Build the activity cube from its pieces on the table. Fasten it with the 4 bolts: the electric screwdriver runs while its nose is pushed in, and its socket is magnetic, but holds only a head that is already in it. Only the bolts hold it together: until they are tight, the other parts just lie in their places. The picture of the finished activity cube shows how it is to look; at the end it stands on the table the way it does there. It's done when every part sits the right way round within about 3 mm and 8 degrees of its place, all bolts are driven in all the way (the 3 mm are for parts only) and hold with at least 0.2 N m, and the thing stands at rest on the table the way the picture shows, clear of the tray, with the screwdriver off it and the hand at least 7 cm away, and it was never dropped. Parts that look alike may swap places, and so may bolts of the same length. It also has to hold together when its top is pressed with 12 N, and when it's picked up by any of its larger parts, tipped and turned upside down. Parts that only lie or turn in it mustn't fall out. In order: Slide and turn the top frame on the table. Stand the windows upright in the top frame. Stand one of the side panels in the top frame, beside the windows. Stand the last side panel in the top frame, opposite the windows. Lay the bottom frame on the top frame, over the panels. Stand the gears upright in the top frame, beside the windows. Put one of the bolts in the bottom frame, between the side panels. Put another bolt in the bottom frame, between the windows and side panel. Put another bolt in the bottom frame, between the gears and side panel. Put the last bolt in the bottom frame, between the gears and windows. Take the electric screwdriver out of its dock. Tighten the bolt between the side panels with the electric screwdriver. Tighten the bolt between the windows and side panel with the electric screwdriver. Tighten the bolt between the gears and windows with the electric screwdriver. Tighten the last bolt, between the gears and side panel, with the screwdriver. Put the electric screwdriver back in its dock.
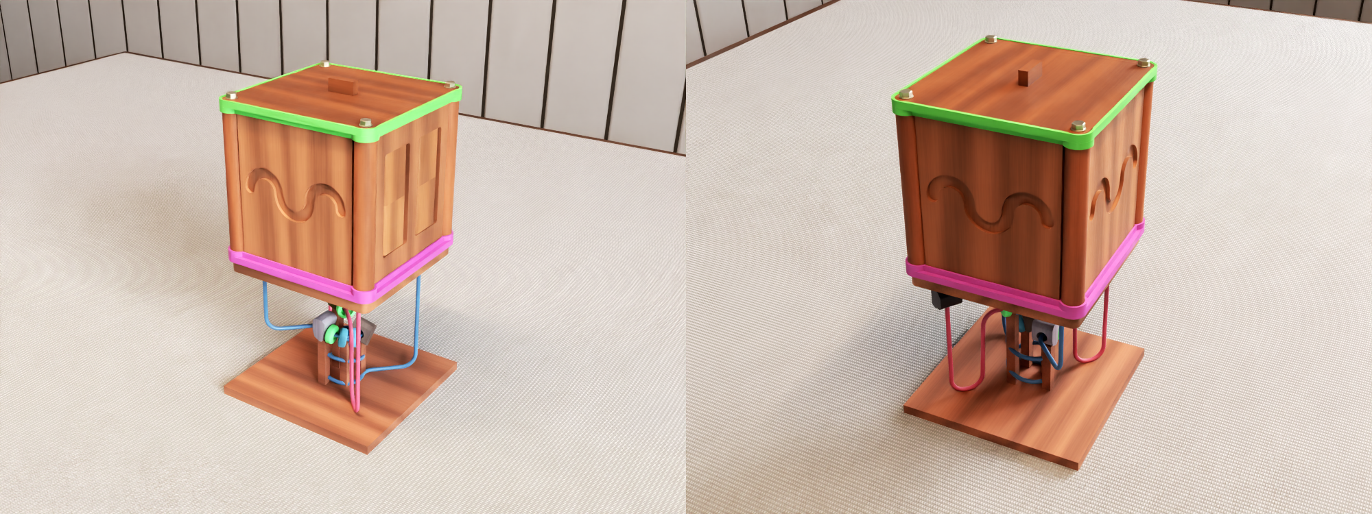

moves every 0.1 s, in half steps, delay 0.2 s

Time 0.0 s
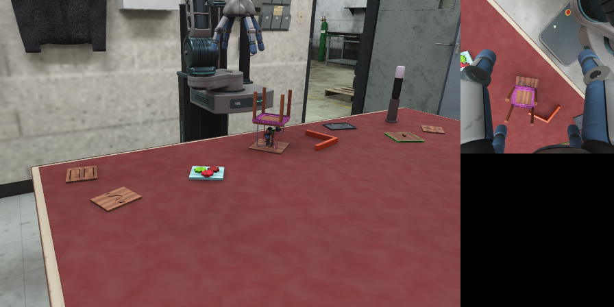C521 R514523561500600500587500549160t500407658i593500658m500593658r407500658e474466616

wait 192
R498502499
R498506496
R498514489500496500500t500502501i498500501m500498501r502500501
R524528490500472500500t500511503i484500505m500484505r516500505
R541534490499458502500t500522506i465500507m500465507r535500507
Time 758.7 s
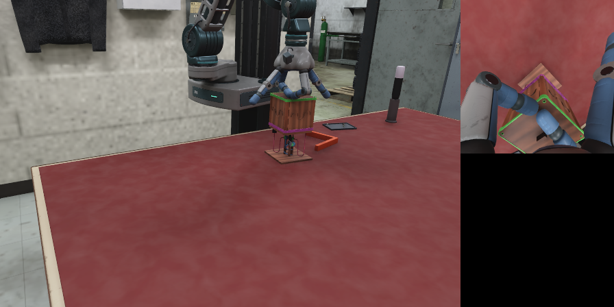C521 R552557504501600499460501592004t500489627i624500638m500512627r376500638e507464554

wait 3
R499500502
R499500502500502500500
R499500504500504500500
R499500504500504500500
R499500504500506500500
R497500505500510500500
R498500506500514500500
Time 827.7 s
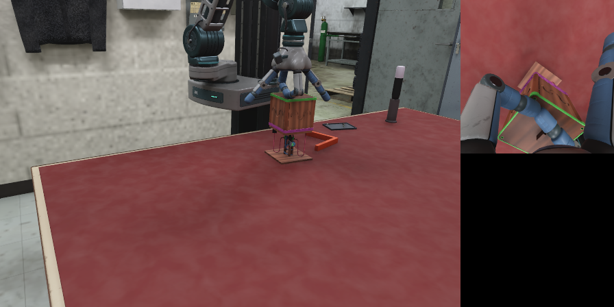C521 R550557506500600500478500597000t500493628i622500640m500508627r380500642e506463556

R500500500t500496500i502500498m500504500r497500497
Rt500494500m500505500r496500497
hold
Ri501500499
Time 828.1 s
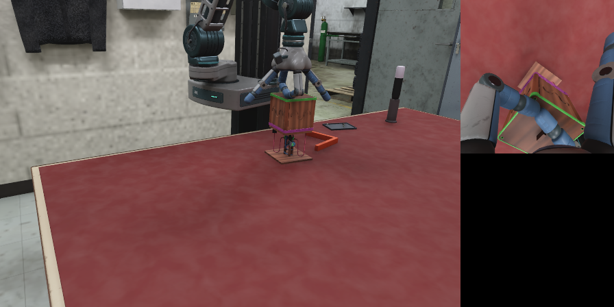C521 R550557506500600500478500597000t500490627i623500639m500510627r378500640e506463556

hold
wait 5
R500498500
R500494500
R502486501
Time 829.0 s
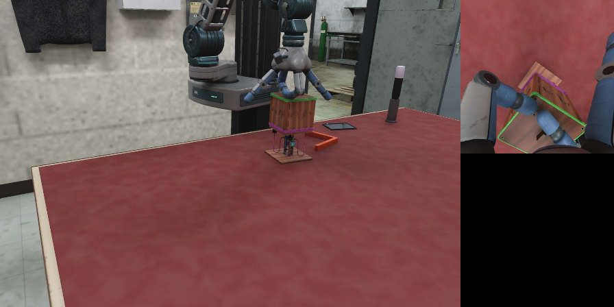C521 R550557506500600500478500597007t500487627i624500638m500513627r376500638e506463556

R500480503
R505476506
R510474510
R512478511
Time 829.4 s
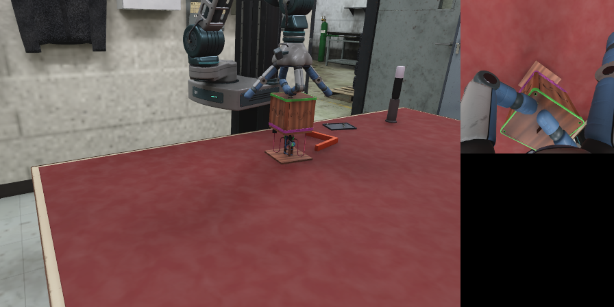C521 R550554506500600500478501597007t500487627i624500638m500513627r376500638e505462556

R510484507
R505490503
R502496501
hold
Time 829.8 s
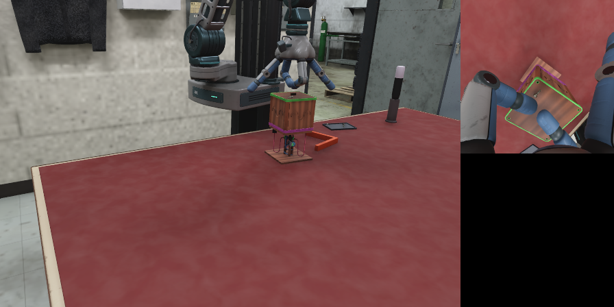C521 R552550508500600499478501597007t500487627i624500638m500513627r376500638e505461558

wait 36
R498508499
R496518495500502500500
R493526493
R491530491500502500500
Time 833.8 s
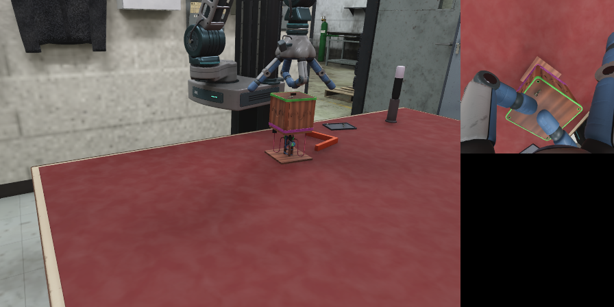C521 R552550508500600500478500597007t500487627i624500638m500513627r376500638e506461558

R495524494
R497518498
R498510499
R499506502
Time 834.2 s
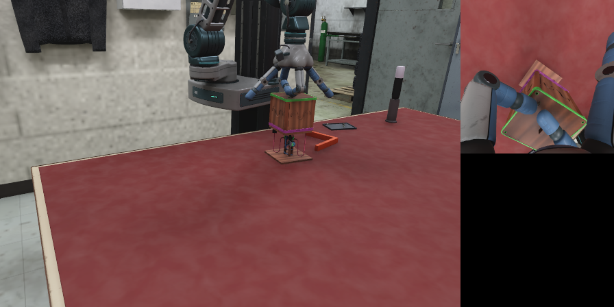C521 R551556506500600500479500598007t500487627i624500638m500513627r376500638e506462556

hold
R500502500500502500500
R500502500m500501501
hold
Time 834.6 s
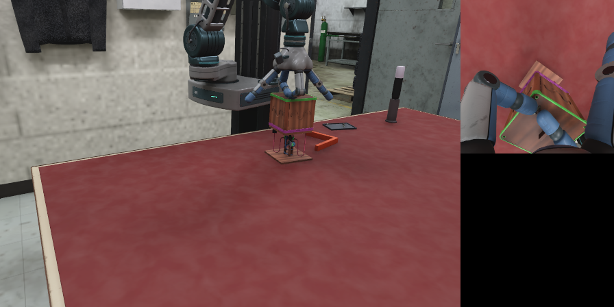C521 R551557506500600500479500598006t500487627i624500638m500512627r376500638e506463556

Rt500500501e504494501
Rt500504501m500496501
R500502500
Rt500505500m500495500
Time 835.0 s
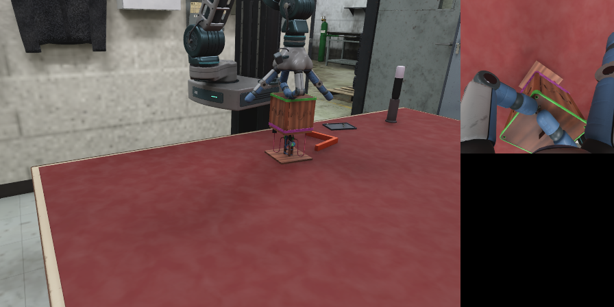C521 R551557506500600500480500598006t500487627i624500638m500512627r376500638e507462556

Rt500501500m500499500
Ri498500501r501500501
Ri497500502m500499500
Ri497500502r502500501
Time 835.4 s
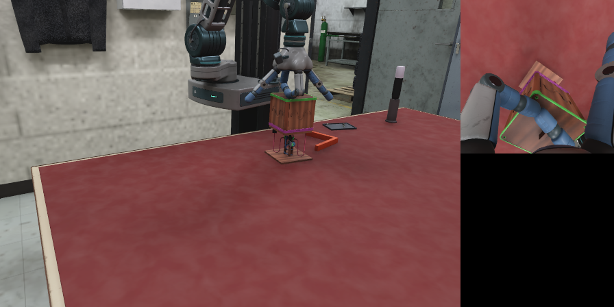C521 R551557506500600500480500598000t500492627i624500638m500508627r376500638e507462556

Rt500500501m500500501r501500501
Rr502500502
Ri501500500r502500502
hold
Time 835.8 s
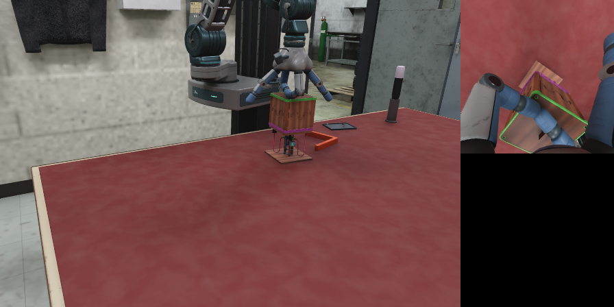C521 R551558506500600500480500598000t500492627i621500640m500507627r378500640e507462555

Ri499500501r500500499
Rt500501499i497500503m500498498r500500499
Rt500502499i495500504r504500503
Ri493500505r506500505
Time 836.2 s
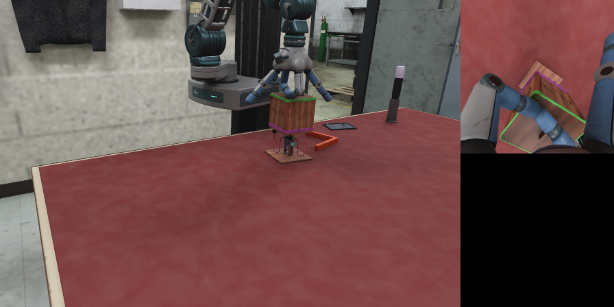C521 R551557506500600500480500598000t500492627i622500640m500507627r379500641e507462556

Ri494500505m500498498
Ri493500505m500497498r507500505
R500498500i493500505r507500505
R500496500i494500504r507500505
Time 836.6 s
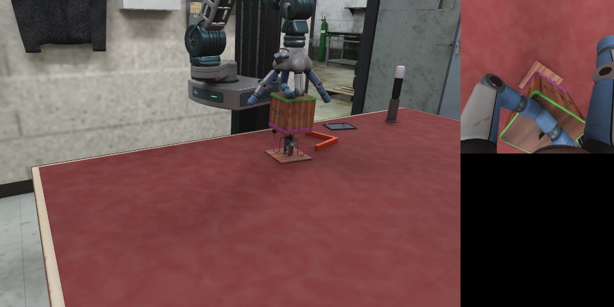C521 R551558506500600500480500598000t500493626i615500646m500507626r384500645e507462555

R500492500t500502499i494500504r507500505
R500486500i495500503r507500504
R500482500r506500503
R500480500m500497498r504500502
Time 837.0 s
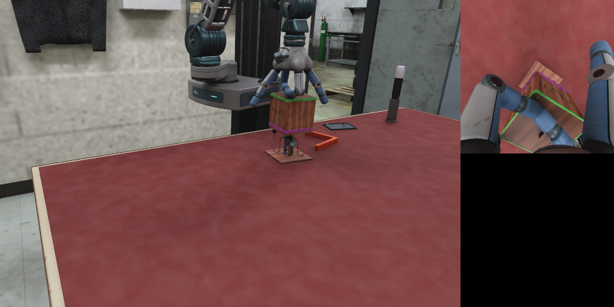C521 R551557506500600500480500598000t500494626i608500651m500506626r392500651e507462556

R500478500i498500501r505500502
R500480500i497500501r505500502
R500486500i498500501m500498498r503500502
R500492500r498500499
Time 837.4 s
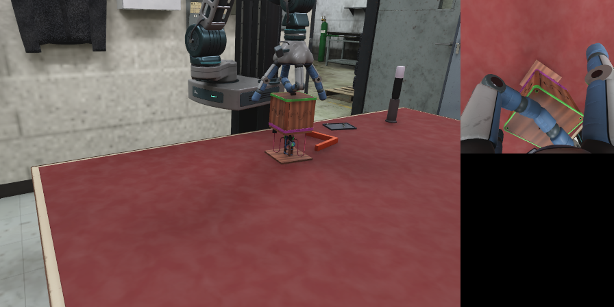C521 R551553506500600500480500598000t500494626i604500653m500506626r398500654e506461557

Ri501500499r496500498
Ri502500499r495500497
hold
Ri502500499r497500499
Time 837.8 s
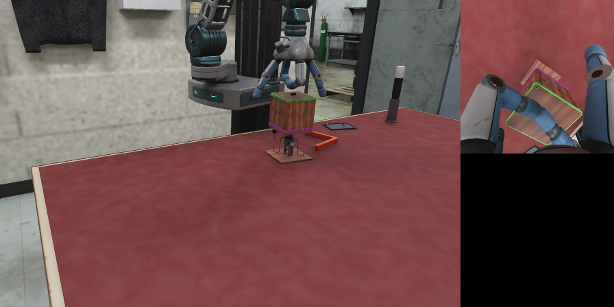C521 R551551506500600500480500598000t500494627i602500654m500506626r399500654e506460557

hold
Ri501500499
hold
Rr499500499
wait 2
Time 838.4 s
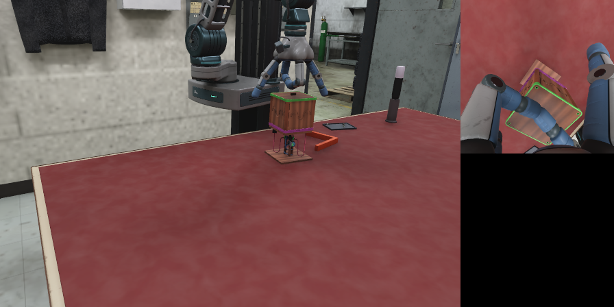C521 R551551506500600500480500598000t500494627i605500652m500506626r395500652e506460557

R500498503500498500500r501500500
R501496508500494500500r501500500
R505498521500490500500
R508502530500486500500
R511504537500484500500
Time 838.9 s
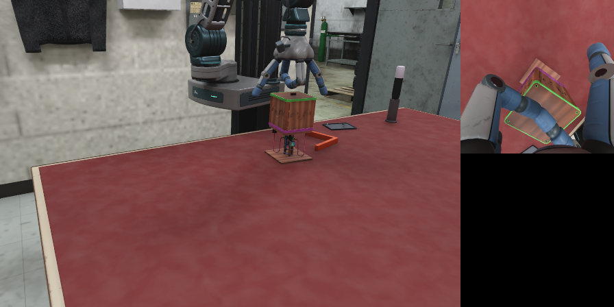C521 R551550507500600500477500597000t500494627i605500652m500506626r395500652e506460558

R511508537500484500500
R509510529500488500500
R506510519500492500500
R503508510500494500500
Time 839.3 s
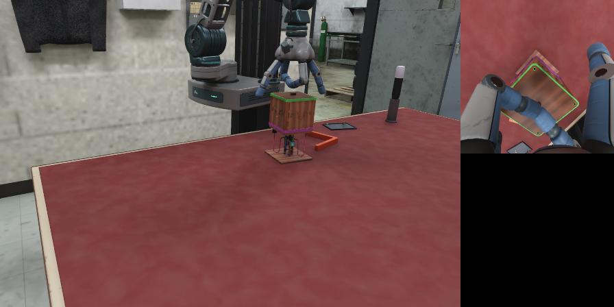C521 R553552515500600499466501594000t500494627i605500652m500506626r395500652e505459561

hold
hold
hold
hold
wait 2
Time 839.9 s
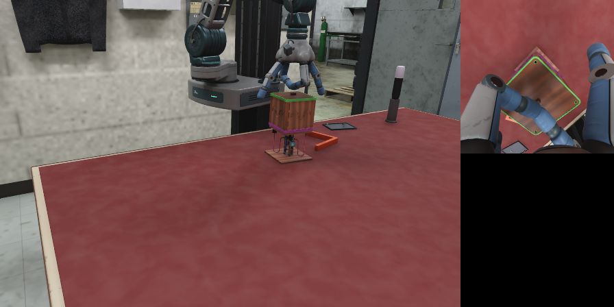C521 R554553516500600499463501593000t500494627i605500652m500506626r395500652e505459562

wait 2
R499504502
R499508502
R500510500
R500510500501500498500
R500508500
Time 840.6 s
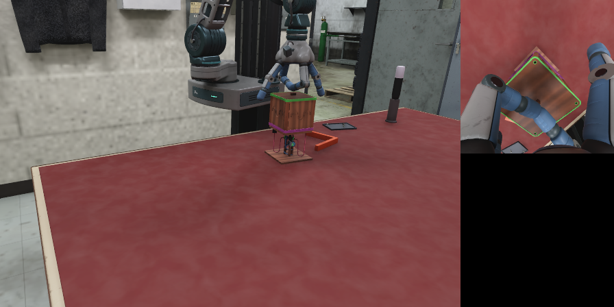C521 R554554517500600499463500593000t500494627i605500652m500506626r395500652e505459562

hold
hold
hold
hold
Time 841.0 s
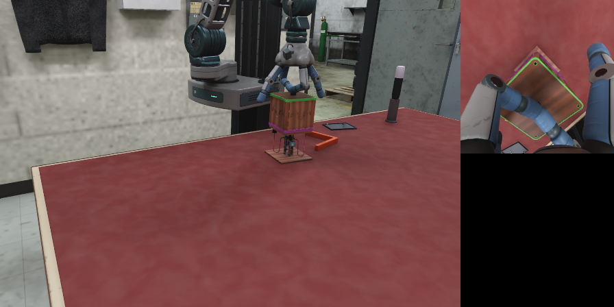C521 R554555516501600500463500593000t500494626i605500652m500506626r395500652e506459561

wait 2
Rm500499499
Rt500501500m500499500
Rt500498500m500502500
Rt500495500m500504500
Rt500491500i505500497m500509500r495500497
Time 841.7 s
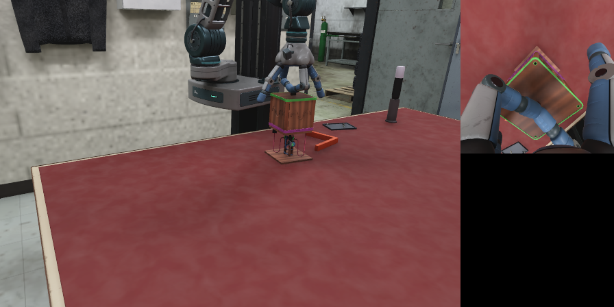C521 R554555516501600500463500593000t500494627i605500652m500506627r395500652e506459561

Ri511500493r490500494
Rt500496501i513500491m500505501r489500493
Ri512500491r489500493
R500500500499500502500i509500493r490500493
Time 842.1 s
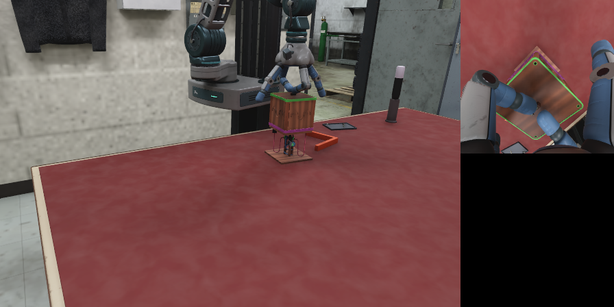C521 R554555516501600500463500593008t500486627i609500649m500513627r391500649e506459561

R502500501498500503500i506500495r493500494
R505502503498500506500r496500496
R509502504496500509500i502500498
R509504504496502509500
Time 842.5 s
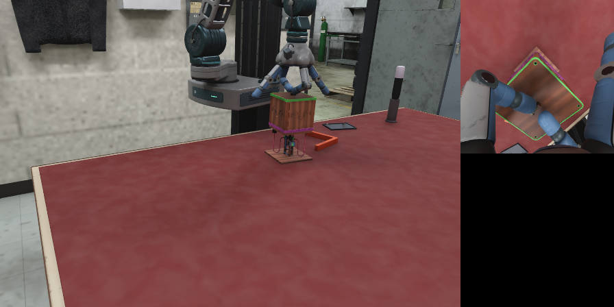C521 R554555517499600499463501593011t500485627i623500639m500515627r378500640e506459561

R508506503497502508500r499500499
R503506502498500506500
R502504501
R500502500
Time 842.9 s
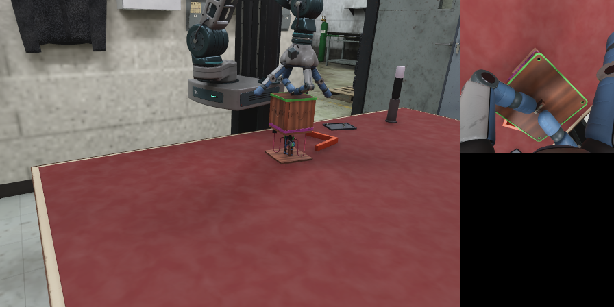C521 R556556517493600497464500593011t500485628i624500638m500515627r377500639e510460561

hold
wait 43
R500500500501500498500
R500500500502500497500
R498500499
